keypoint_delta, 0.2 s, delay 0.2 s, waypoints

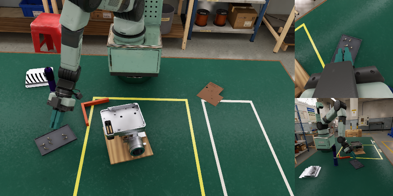R -332 792 640, -25 74 -63, -92 3 40, 8. Camera 869, 3 70 72, 100 -5 0

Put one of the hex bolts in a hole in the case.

R538423461537530537550538539
